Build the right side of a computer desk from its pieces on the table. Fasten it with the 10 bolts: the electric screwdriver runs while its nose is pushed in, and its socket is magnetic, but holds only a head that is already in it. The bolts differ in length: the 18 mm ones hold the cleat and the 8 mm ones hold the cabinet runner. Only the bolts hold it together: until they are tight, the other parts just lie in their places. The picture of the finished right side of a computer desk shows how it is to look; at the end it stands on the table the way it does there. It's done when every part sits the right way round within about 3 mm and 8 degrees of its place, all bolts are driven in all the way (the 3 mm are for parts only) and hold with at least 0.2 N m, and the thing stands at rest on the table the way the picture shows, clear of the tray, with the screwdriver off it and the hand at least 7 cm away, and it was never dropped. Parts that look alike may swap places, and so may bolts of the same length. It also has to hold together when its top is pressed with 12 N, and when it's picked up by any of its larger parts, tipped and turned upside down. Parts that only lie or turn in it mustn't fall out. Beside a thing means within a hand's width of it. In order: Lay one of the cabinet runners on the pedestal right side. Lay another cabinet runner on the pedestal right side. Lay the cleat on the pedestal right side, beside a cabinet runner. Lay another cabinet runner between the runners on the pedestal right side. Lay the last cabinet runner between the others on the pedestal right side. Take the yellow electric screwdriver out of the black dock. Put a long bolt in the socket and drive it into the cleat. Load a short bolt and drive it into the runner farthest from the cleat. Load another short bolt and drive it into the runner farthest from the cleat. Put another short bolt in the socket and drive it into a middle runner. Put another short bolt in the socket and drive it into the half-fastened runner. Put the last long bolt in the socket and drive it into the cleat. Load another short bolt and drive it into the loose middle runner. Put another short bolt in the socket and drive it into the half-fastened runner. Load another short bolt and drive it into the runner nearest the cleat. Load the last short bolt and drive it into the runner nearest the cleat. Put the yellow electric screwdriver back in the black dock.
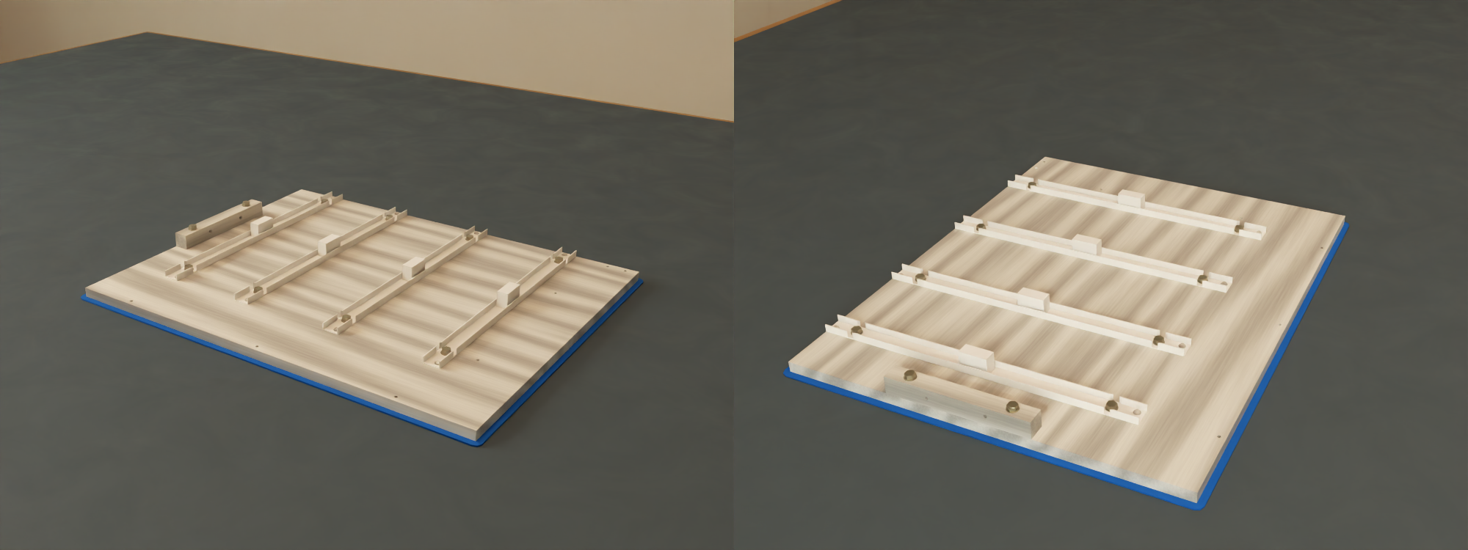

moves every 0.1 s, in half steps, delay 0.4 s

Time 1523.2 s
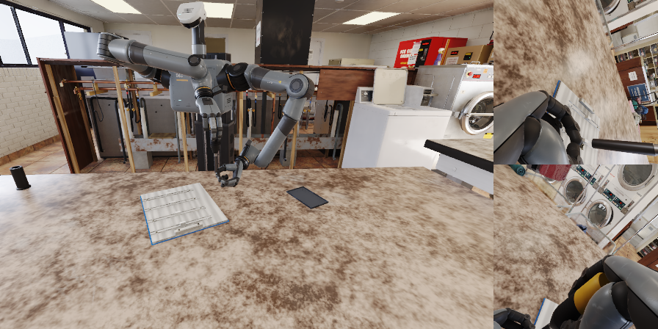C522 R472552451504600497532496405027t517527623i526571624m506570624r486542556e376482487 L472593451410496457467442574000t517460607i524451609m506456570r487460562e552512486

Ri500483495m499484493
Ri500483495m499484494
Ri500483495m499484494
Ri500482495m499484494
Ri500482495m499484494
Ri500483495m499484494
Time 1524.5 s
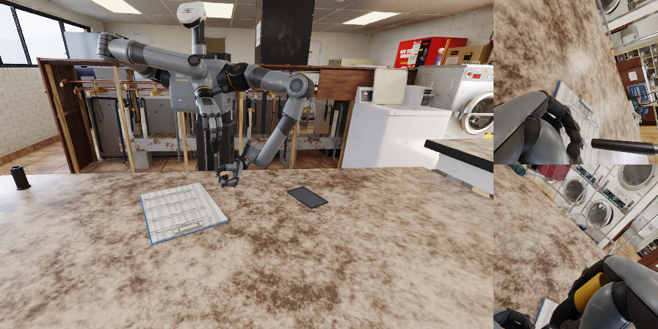C522 R472552451504600497532496405027t517527623i526571624m506569624r486542556e376482487 L472593451410496457467442574000t517460607i524451609m506456570r487460562e552512486

Ri500482495m499484494
Ri500482495m499484494
Ri500482495m499484494
Ri500482495m499484494
Ri500482495m499484494
Ri500482495m499484494
R498500504i500482495m499484494
R499504511i500483495m499484494
R497506514i500483495m499484494
R497506510i500482495m499484494
R499506502i500482495m499484494 L499498502
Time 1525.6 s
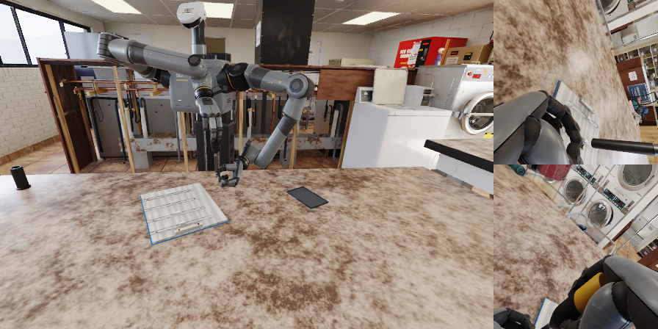C522 R472552451504600497532496405027t517527623i526571624m506569624r486542556e376482487 L472593451410496457467442574000t517460607i524451609m506456570r487460562e552512486

R500504500i500482495m499484494
R500502500i500483495m499484494
R501500498i500483495m499484494
R503498499500498500500i500482495m499484494
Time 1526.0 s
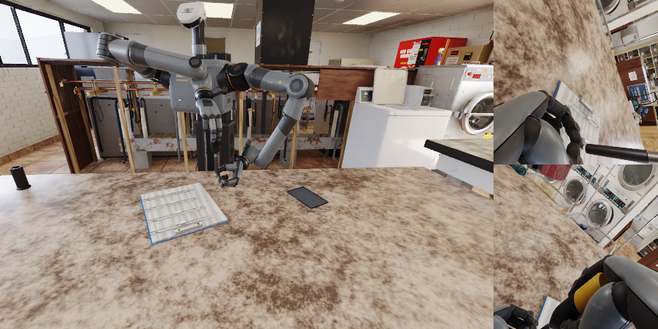C522 R472554453504600497532496405027t517527623i526571624m506569624r486542556e376483487 L472593451410496457467442574000t517460607i524451609m506456570r487460562e552512486

R501496503500492500500i500482495m499484494
R499496506500486500500i500482495m499484494
R495498502500486500500i500483495m499484494
R494498499500490500500i500483495m499484494
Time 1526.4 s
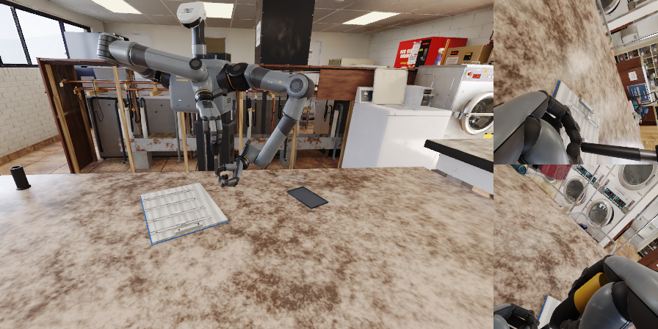C522 R472555453504600497532496405027t517527623i526571624m506569624r486542556e376483487 L472593451410496457467442574000t517460607i524451609m506456570r487460562e552512486

R499498497500492500500i500483495m499484494
R504500497i500482495m499484494
R504500502500500500500i500482495m499484494
R500498504500504500500t504533487i500483495m499484494
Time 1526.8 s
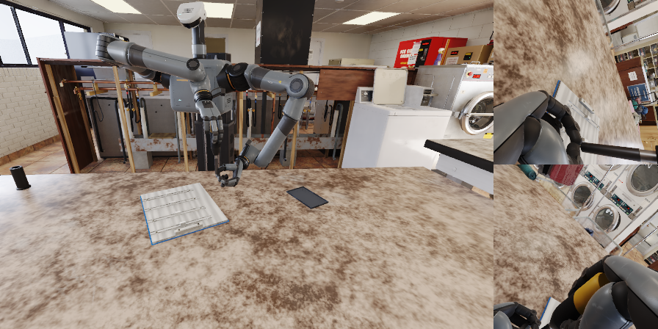C522 R471555453504600497541496409027t517527623i526571624m506569624r486542556e374484487 L472593451410496457467442574000t517460607i524451609m506456570r487460562e552512486

R496498503500508500500i500483495m499484494
R496498498500512500500i500483495m499484494
R503498499500514500500i500483496m499484494
R506498501500516500500i500483496m499484494
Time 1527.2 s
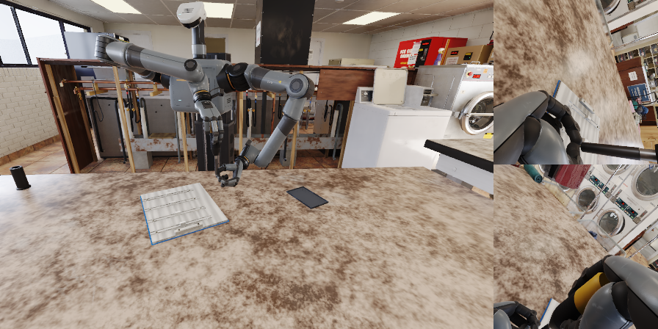C522 R472555453504600497543496410027t517527623i526571624m506569624r486542556e374484487 L472593451410496457467442574000t517460607i524451609m506456570r487460562e552512486

R504498506500516500500i500482495m499484494
R497498505498514499500i500482495m499484494
R496498500500512500500i500482495m499484494
R497500496500512500500i500482495m499484494
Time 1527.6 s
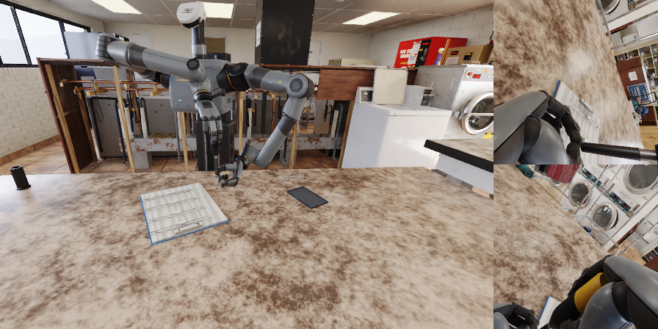C522 R472555453504600497534496406027t517527623i526571625m506570624r486542556e377483487 L472593451410496457467442574000t517460607i524451609m506456570r487460562e552512486

R503500499500508500500i500482495m499484494
R505500504500504500500i500482495m499484494
R500498504500500500500i500482495m499484494
R496498505500496500500i500482495m499484494
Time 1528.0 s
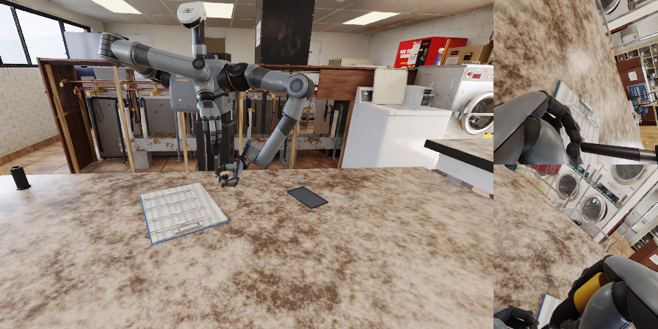C522 R472555453504600497525496403027t517527623i526571625m506570624r486542556e378482486 L472593451410496457467442574000t517460607i524451609m506456570r487460562e552512486

R494500499500492500500i500482495m499484494
R497500496500490500500i500482495m499484494
R501500498500486500500i500482495m499484494
R504500502500486500500i500482495m499484494
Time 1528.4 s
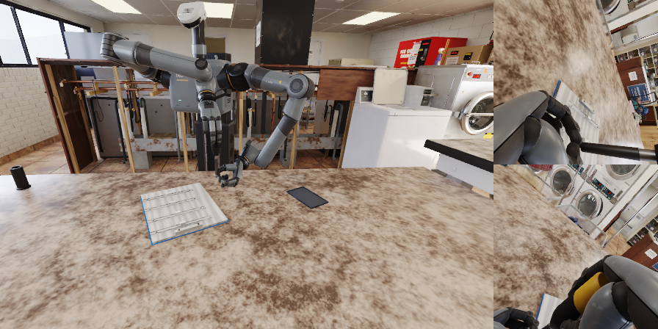C522 R472555453504600496522496402027t517527623i526571625m506570624r486542556e379482486 L472593451410496457467442574000t517460607i524451609m506456570r487460562e552512486

R501500503i500482495m499484494
R499498502500498500500i500482495m499484494
R499496502i500482495m499484494
R500492500i500482495m499484494
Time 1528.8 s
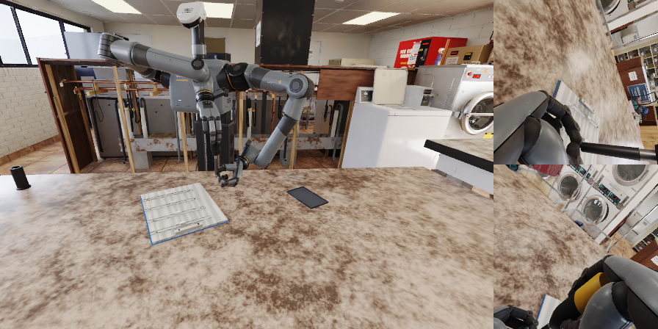C522 R472555453504600497530495405027t517527623i526571625m506570624r486542556e377483487 L472593451410496457467442574000t517460607i524451609m506456570r487460562e552512486

R500488500i500482495m499484494
R500484500i500482495m499484494
R501484498i500482495m499484494
R499486497i500482495m499484494 Lt501499500i500500499
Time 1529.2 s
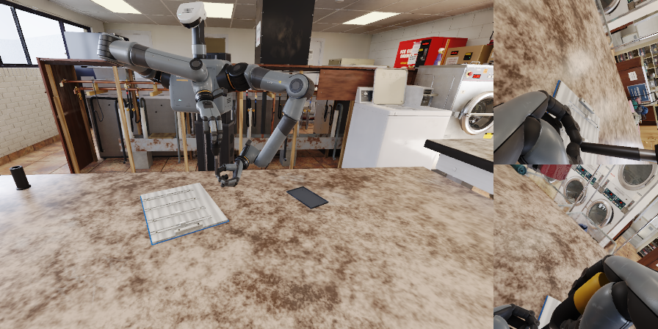C522 R472555453504600497532496405027t517527623i526571625m506570624r486542556e376483487 L472593451410496457467442574000t517460607i524451609m506456570r487460562e552512486

R497490496i500482495m499484494
R497494496i500482495m499484494
R499496497i500482495m499484494
Ri500482495m499484494
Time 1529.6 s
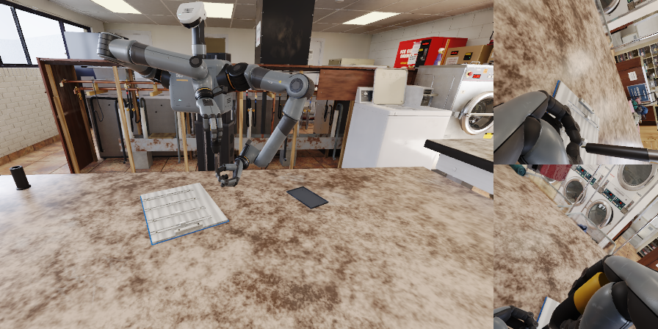C522 R472553453504600497532496405027t517527623i526571625m506570624r486542556e376482487 L472593451410496457467442574000t517460607i524451608m506456570r487460562e552512486

Ri500482495m499484494
Ri500482495m499484494 L500500500
Ri500482495m499484494
Ri500482495m499484494
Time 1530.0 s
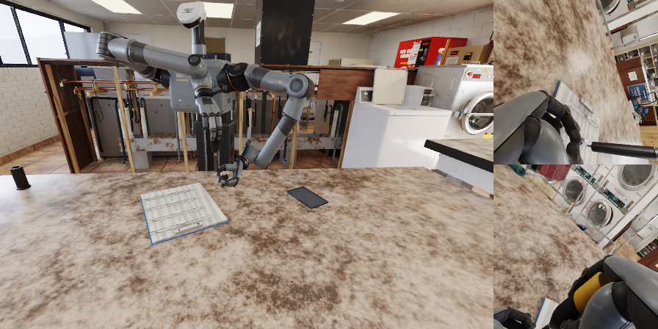C522 R472552452504600497532496405027t517527623i526571625m506570624r486542556e376482487 L472593451410496457467442574000t517459607i524450608m506456570r487460562e552512486

Ri500482495m499484494
Ri500482495m499484494
Ri500482495m499484494
Ri500482495m499484494
Ri500482495m499484494
Ri500482495m499484494
Ri500482495m499484494
Ri500482495m499484494
Ri500482495m499484494
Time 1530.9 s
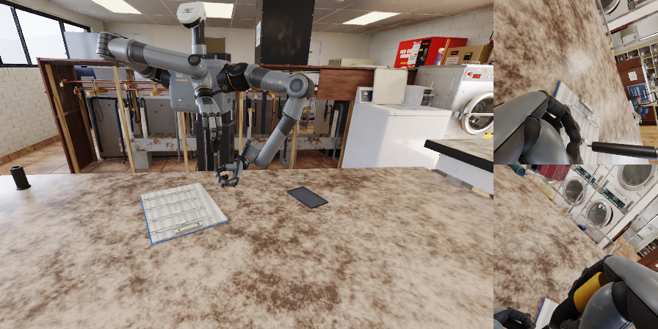C522 R472552452504600497532496405027t517527623i526571625m506570624r486542556e376482487 L472593451410496457467442574000t517459607i524450608m506456570r487460562e552512486

Ri500482495m499484494
Ri500482495m499484494
Ri500482495m499484494
Ri500482495m499484494
Ri500482495m499484494
Ri500482495m499484494
Ri500482495m499484494
Ri500482495m499484494
Ri500482495m499484494
Ri500482495m499484494
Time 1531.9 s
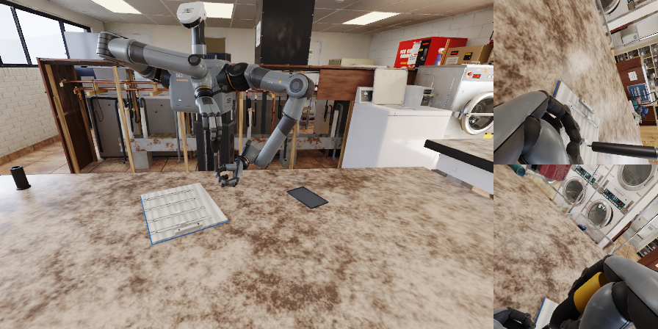C522 R472552452504600497532496405027t517527623i526571625m506570624r486542556e376482487 L472593451410496457467442574000t517459607i524450608m506456570r487460562e552512486

Ri500482495m499484494
Ri500482495m499484494
Ri500482495m499484494
Ri500482495m499484494
Ri500482495m499484494
Ri500482495m499484494
Ri500482495m499484494
Rt503533487i500482495m499484494
Ri500482495m499484494
Ri500482495m499484494
Ri500482495m499484494
Rt505533487i500482495m499483493
Ri500482495m499483493
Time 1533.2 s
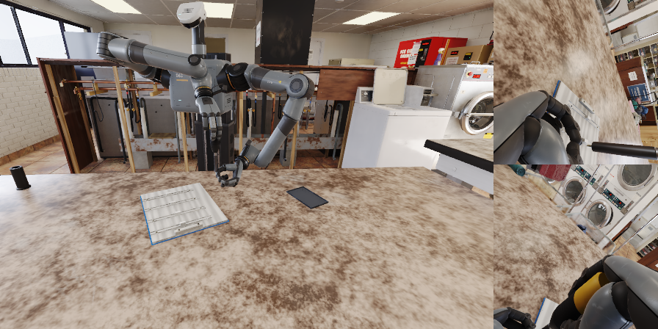C522 R472552452504600497532496405027t517527623i526571625m506570624r486542556e376482487 L472593451410496457467442574000t517459607i524450608m506456570r487460562e552512486

Ri500482495m499483493
Ri500482495m499484494
Ri500482495m499484494
Ri500482495m499483494
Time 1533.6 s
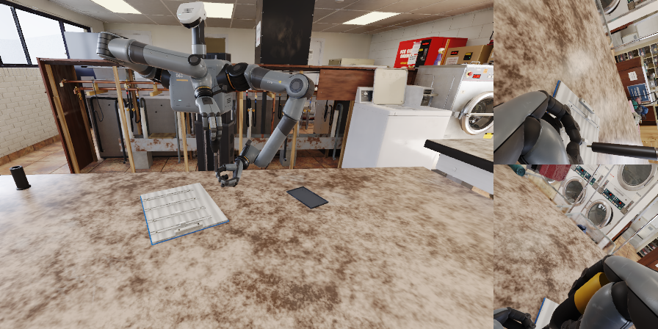C522 R472552452504600497532496405027t516527623i526571625m506570624r486542556e376482487 L472593451410496457467442574000t517459607i524450608m506456570r487460562e552512486

Ri500482495m499483493
Ri500482495m499483493
Ri500482495m499483493
Ri500482495m499483493
Ri500482495m499484493
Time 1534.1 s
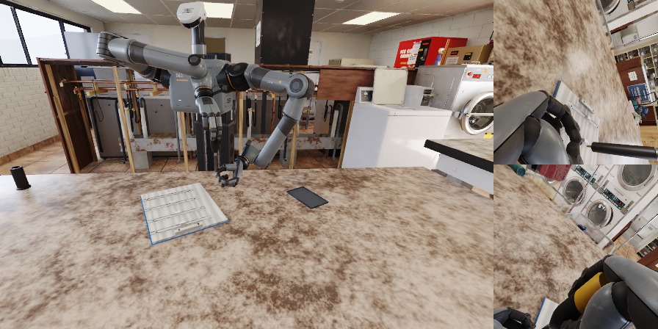C522 R472552452504600497532496405027t516527623i526571625m506570624r486542556e376482487 L472593451410496457467442574000t517459607i524450608m506456570r487460562e552512486

Rt505533487i500482495m499484493
Ri500482495m499484494
Ri500482495m499484494
Ri500482495m499484494
Ri500482495m499484494
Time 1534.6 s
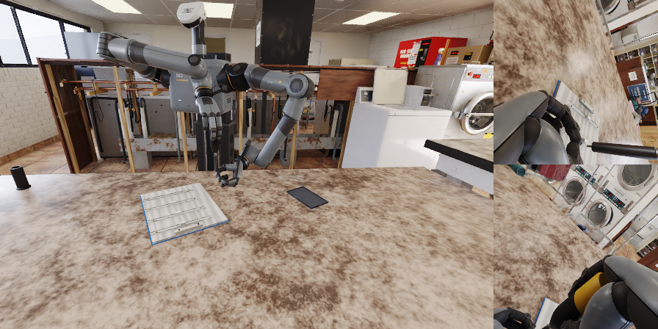C522 R472552452504600497532496405027t516527623i526571625m506570624r486542556e376482487 L472593451410496457467442574000t517459607i524450608m506456570r487460562e552512486

Ri500482495m499484494
Ri500482495m499484494
Ri500482495m499484494
Ri500482495m499484494
Ri500482495m499484494
Ri500482495m499484494
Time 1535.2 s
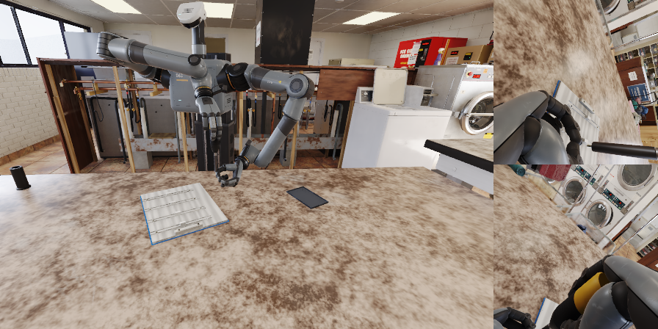C522 R472552452504600497532496405027t517527623i526571625m506570624r486542556e376482487 L472593451410496457467442574000t517459607i524450608m506456570r487460562e552512486

Ri500482495m499484494
Ri500482495m499484494
Ri500482495m499484494
Ri500482495m499484494
Ri500482495m499484494
Ri500482495m499484494
Ri500482495m499484494
Ri500482495m499484494
Ri500482495m499484494
Ri500482495m499484494
Ri500482495m499484494
Ri500482495m499484494
Ri500482495m499484494 L501500503
Ri500482495m499484494 L514504509t500501500i500499500m500500501r500500501
Rt505533487i500482495m499484494 L525508517t500505500i500494500m500500503r500500503
Ri500482495m499484494 L530508517t500507501i501491501m500500504r500500504e515500520
Ri500482495m499484494 L527506513m500500504
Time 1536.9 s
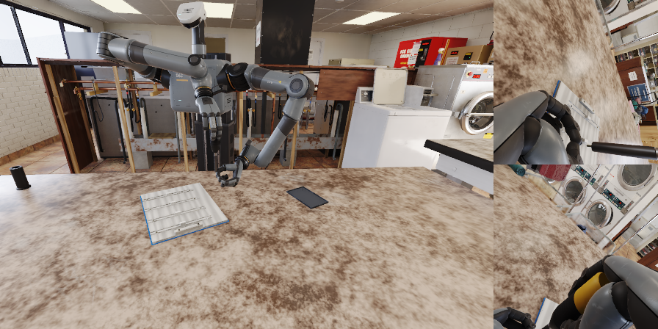C522 R472552452504600497532496405027t517527623i526571625m506570624r486542556e376482487 L472593451410496457467442574000t517459607i524450608m506456570r487460562e552512486

Ri500482495m499484494 L516504508m500500502e510500516
Ri500482495m499484494
Ri500482495m499484494
Ri500482495m499484494
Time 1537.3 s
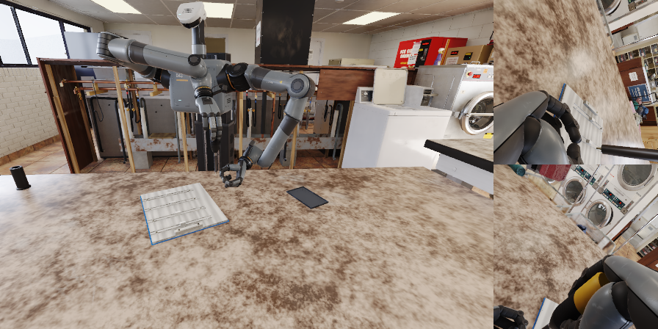C522 R472552452504600497532496405027t517527623i526571625m506570624r486542556e376482487 L477595453410496457467442574000t517463607i525445608m506456573r487460565e554512489

Ri500482495m499484494
Ri500482495m499484494
Ri500482495m499484494
R498488499i500482495m499484494
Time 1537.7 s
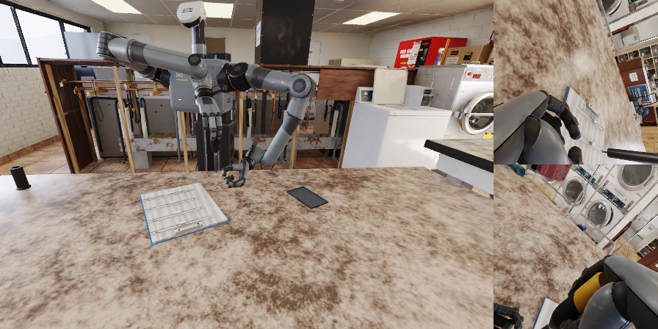C522 R472552452504600497532496405027t517527623i526571625m506569624r486542556e376481487 L479595454410496457467442574001t517466608i525441609m506456575r487460566e555512491

R497478492t504533487i500482495m499484494
R496494471i500482495m499484494
R493522450i500482495m499484494
R488540432502500501500i500482495m499484494
R487544422i500482495m499484494 L500500500
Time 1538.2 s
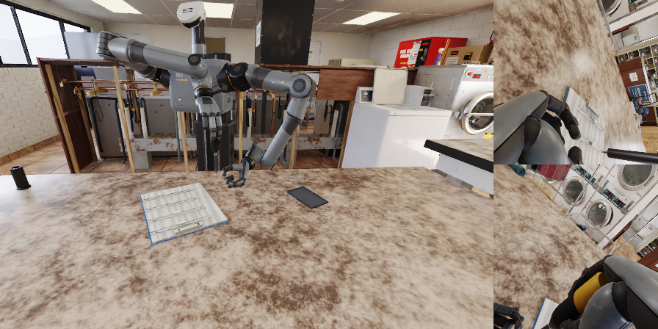C522 R472551451504600497532496405027t518527623i526571625m506569624r486542556e375481487 L479595454410496457467442574001t517466608i525441609m506456575r487460566e555512491

R490544420i500482495m499484494
R493542423500500500500i500482495m499484494
R493542432i500482495m499484494
R492544443i500482495m499484494
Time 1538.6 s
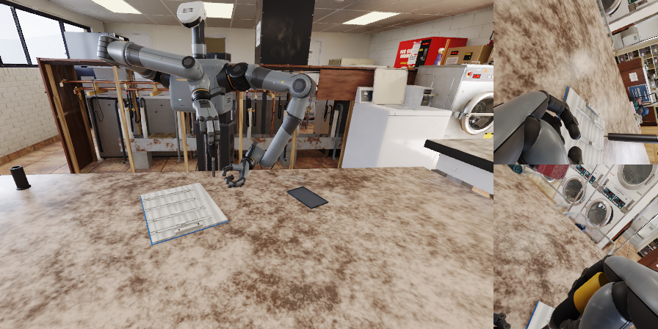C522 R470556439503600498532497405027t517527623i526571625m506569624r486542556e377487485 L479595454410496457467442574001t517466608i525441609m506456575r487460566e556512491

R492544461i500482495m499484494
R494544479i500482495m499484494
R499538493i500482495m499484494
R499528497i500482495m499484494
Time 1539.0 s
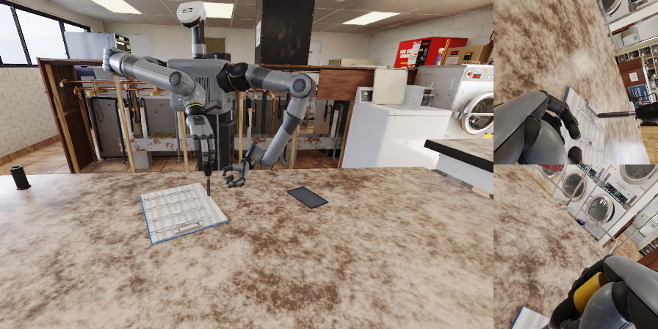C522 R468566423503600499532498405027t517527623i526571625m506569624r486542556e382497484 L479595454410496457467442574001t517466608i525441609m506456575r487460566e556512491

R500514500i500482495m499484494
Rt503533487i500482495m499484494
Ri500482495m499484494
Ri500482495m499484494
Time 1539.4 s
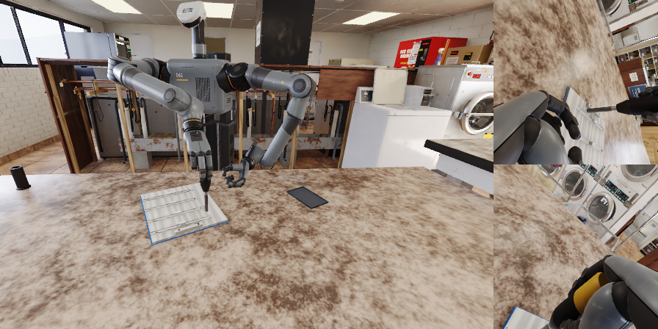C522 R468575419503600498532497405027t517527623i526571625m506569624r486542556e383501484 L479595454410496457467442574001t517466608i525441609m506456575r487460566e556512491

Rt504533487i500482495m499484493
Ri500482495m499484493
Ri500482495m499484493
Ri500482495m499484494
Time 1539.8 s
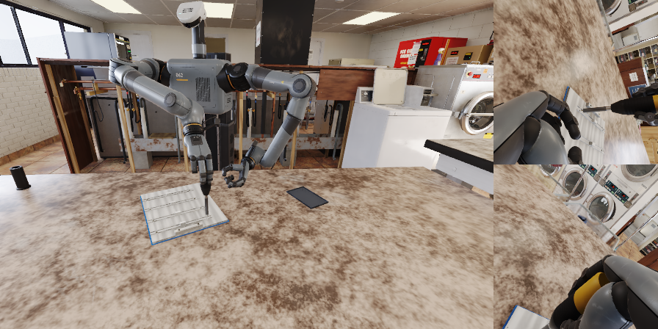C522 R468577418503600498532497405027t517527623i526571625m506570624r486542556e384502483 L479595454410496457467442574001t517466608i525441609m506456575r487460566e556512491

Ri500482495m499484494
Ri500482495m499484494
Ri500482495m499484494
Ri500482495m499484493
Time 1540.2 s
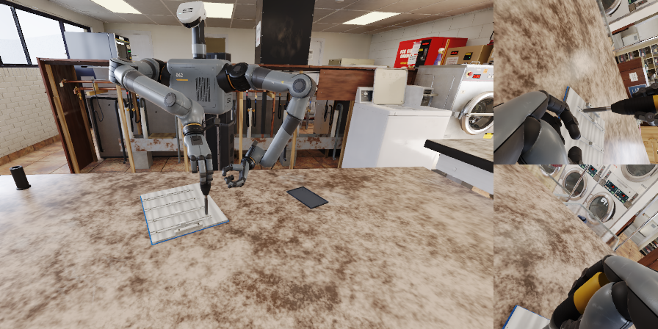C522 R468577418503600498532497405027t517527623i526571625m506570624r486542556e384502483 L479595454410496457467442574001t517466608i525441609m506456575r487460566e556512491

Ri500482495m499484493
Rt505533487i500482495m499484493
Ri500482495m499484494
Ri500482495m499484494
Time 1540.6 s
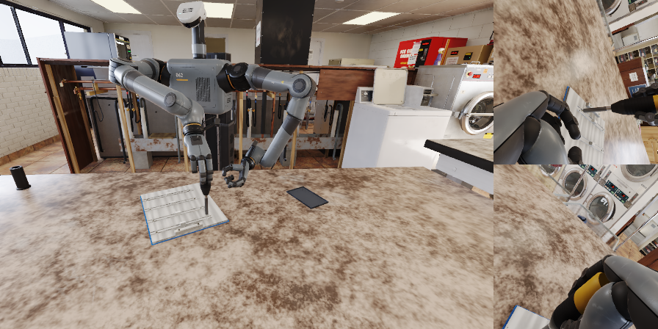C522 R468577418503600498532497405027t517527623i526571625m506570624r486542556e384502483 L479595454410496457467442574001t517466608i525441609m506456575r487460566e556512491

Ri500482495m499484494
Ri500482495m499484494
Ri500482495m499484494
Ri500482495m499484494
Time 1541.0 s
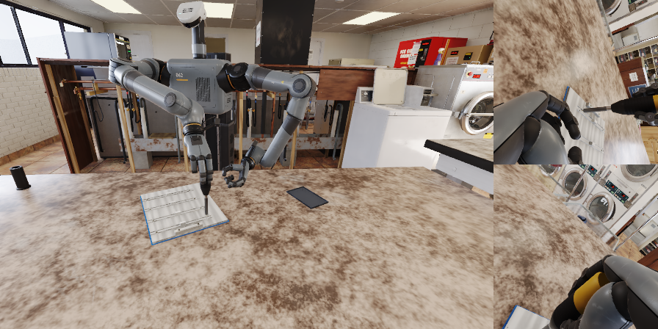C522 R468577418503600498532497405027t517527623i526571625m506569624r486542556e384502483 L479595454410496457467442574001t517466608i525441609m506456575r487460566e556512491

Rt504533487i500482495m499484494
Ri500482495m499484494
Ri500482495m499484494
Ri500482495m499484494
Ri500482495m499484494
Ri500482495m499484494
Ri500482495m499484494
Ri500482495m499484494
Ri500482495m499484494
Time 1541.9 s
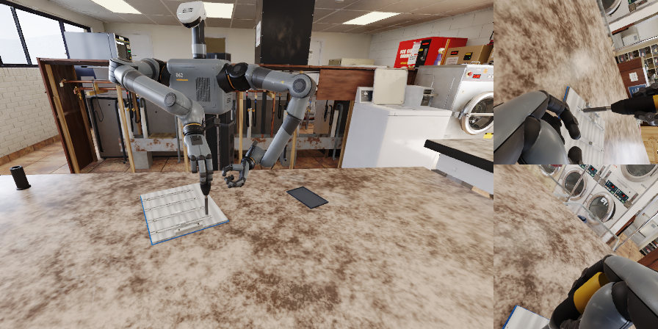C522 R468577418503600498532497405027t517527623i526571625m506569624r486542556e384502483 L479595454410496457467442574001t517466608i525441609m506456575r487460566e556512491

Ri500482495m499484494
Ri500482495m499484494
Ri500482495m499484494
Ri500482495m499484494
Ri500482495m499484494
Ri500482495m499484494
Ri500482495m499484494
Ri500482495m499484494
Ri500482495m499484494
Ri500482495m499484494
Ri500482495m499484494
Ri500482495m499484494
Ri500482495m499484494
Ri500482495m499484494
Ri500482495m499484494
Ri500482495m499484494
Ri500482495m499484494
R498498499i500482495m499484494
R497500496i500482495m499484494
R499502497i500482495m499484494
R500502500i500482495m499484494
R500502500i500482495m499484494
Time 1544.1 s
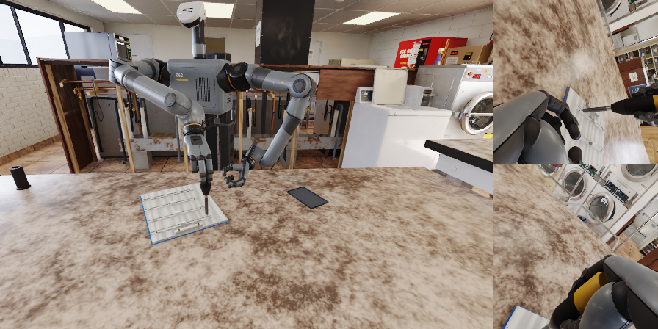C522 R467577418503600498532497405027t517527623i526571625m506569624r486542556e384502483 L479595454410496457467442574001t517466608i525441609m506456575r487460566e556512491

R498502499i500482495m499484494
R500504500i500482495m499484494
Ri500482495m499484494
R501502503i500482495m499484494
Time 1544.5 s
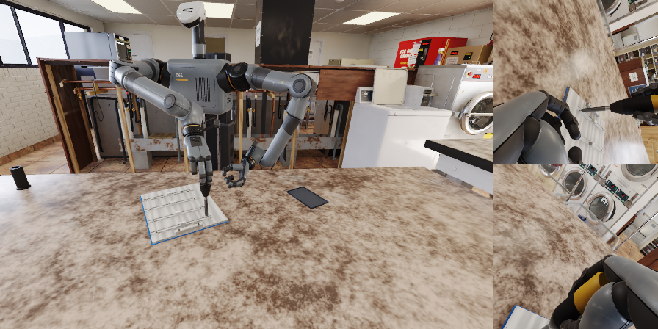C522 R467578418503600498532497405027t517527623i526571625m506569624r486542556e384503483 L479595454410496457467442574001t517466608i525441609m506456575r487460566e556512491

R500504500i500482495m499484494
R500498500i500482495m499484494
Ri500482495m499484494
Ri500482495m499484494
Ri500482495m499484494
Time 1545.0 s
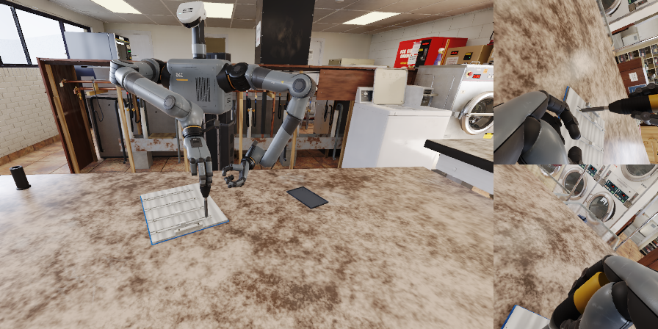C522 R468579418503600498532497405027t517527623i526571625m506569624r486542556e384503483 L479595454410496457467442574001t517466608i525441609m506456575r487460566e556512491

Ri500482495m499484494
Ri500482495m499484494
Ri500482495m499484494
Ri500482495m499484494
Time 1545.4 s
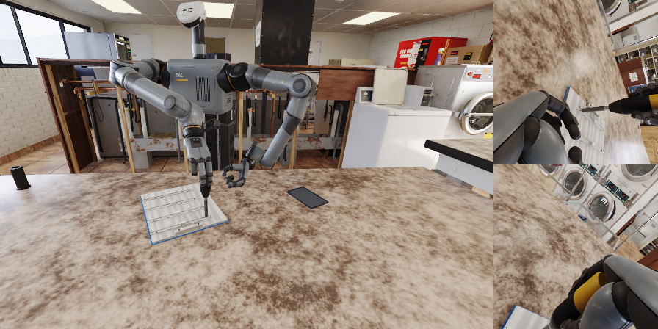C522 R467579418503600498532497405027t517527623i526571625m506569624r486542556e384503483 L479595454410496457467442574001t517466608i525441609m506456575r487460566e556512491

Ri500482495m499484494
Ri500482495m499484494
Ri500482495m499484494
Ri500482495m499484494
Ri500482495m499484494
Ri500482495m499484494
Ri500482495m499484494
Ri500482495m499484494
Ri500482495m499484494
Ri500482495m499484494
Ri500482495m499484494
Ri500482495m499484494
Ri500482495m499484494
Ri500482495m499484494
Ri500482495m499484494
Ri500482495m499484493
Ri500482495m499484493
Ri500482495m499484494
Ri500482495m499484494
Ri500482495m499484494
Ri500482495m499484494
Ri500482495m499484494
Rt503533487i500482495m499484494
Ri500482495m499484494
Ri500482495m499484494
Ri500482495m499484493
Rt505533487i500482495m499483493
Ri500482495m499483493
Ri500482495m499484493
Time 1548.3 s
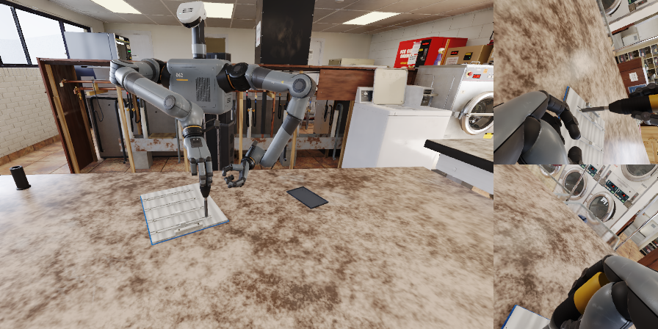C522 R467579418503600498532497405027t516527623i526571625m506570624r486542556e384503483 L479595454410496457467442574001t517466608i525441609m506456575r487460566e556512491

Ri500482495m499484493
Ri500482495m499484494
Ri500482495m499484494
Ri500482495m499484494
